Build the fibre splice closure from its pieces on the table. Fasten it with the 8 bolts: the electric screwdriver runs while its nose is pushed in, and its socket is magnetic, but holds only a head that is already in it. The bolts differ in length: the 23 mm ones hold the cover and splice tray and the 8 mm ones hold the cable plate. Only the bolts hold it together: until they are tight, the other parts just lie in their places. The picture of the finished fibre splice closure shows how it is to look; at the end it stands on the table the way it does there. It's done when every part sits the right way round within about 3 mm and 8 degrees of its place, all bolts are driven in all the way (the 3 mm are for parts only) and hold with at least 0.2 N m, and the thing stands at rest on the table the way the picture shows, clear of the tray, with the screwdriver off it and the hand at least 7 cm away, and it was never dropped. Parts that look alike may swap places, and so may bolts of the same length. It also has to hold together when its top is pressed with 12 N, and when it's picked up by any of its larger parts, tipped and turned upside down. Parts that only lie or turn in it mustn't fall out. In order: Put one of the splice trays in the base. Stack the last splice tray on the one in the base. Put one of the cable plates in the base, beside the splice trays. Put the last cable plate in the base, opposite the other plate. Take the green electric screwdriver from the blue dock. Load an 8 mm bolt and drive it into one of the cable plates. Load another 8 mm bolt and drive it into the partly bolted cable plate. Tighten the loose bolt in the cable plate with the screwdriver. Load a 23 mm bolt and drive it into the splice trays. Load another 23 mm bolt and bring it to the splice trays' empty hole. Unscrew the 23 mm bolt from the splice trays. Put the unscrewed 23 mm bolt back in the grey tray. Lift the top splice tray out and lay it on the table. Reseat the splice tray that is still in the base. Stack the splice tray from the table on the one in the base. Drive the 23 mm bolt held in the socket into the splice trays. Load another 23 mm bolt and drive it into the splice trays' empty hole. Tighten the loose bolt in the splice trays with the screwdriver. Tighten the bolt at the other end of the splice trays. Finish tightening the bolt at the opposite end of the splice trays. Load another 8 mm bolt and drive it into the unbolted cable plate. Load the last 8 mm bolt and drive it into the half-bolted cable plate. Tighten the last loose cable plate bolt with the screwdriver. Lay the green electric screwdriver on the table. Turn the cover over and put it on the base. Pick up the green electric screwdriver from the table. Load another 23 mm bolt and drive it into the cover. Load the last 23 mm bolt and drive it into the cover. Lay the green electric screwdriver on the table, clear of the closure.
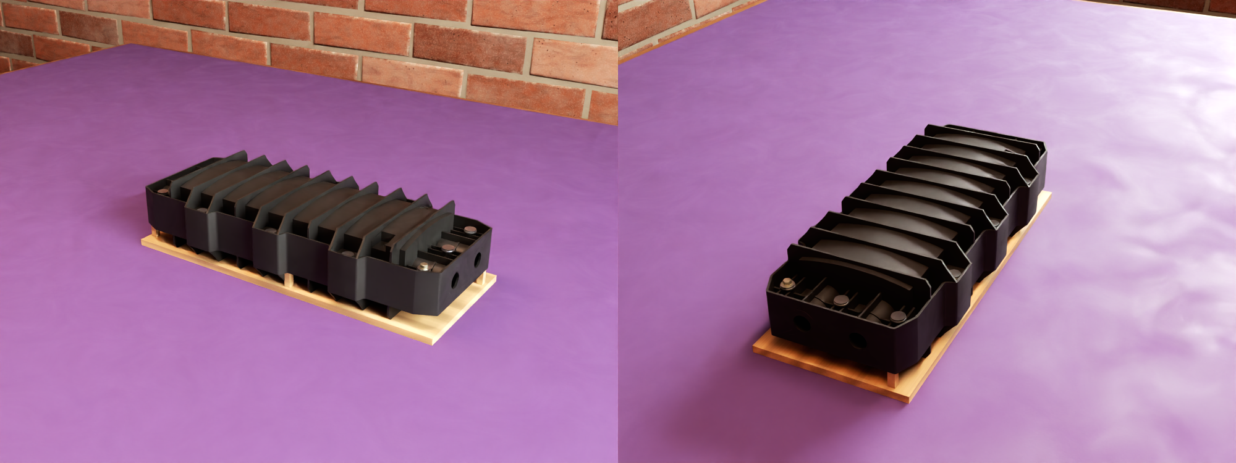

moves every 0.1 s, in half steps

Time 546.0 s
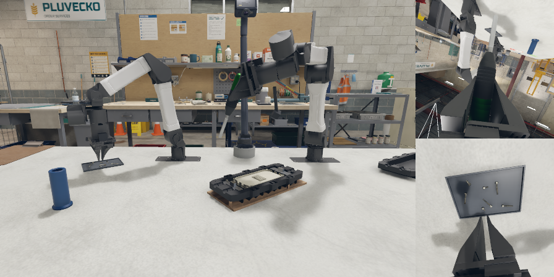C513 R393564460497600497574504567010 L520504431410527533471517406036

hold
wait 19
R498522498500504500503
R494528496502514504500
R492538496502522506500
R492548498502524504500
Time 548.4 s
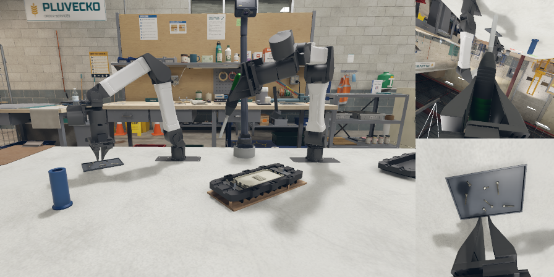C513 R392565460496600496576506565013 L520504431410527533471517406036

R496552504502520502500
R498548506502512500500
R500542508502506498500
R502536508502504498500
R502530508
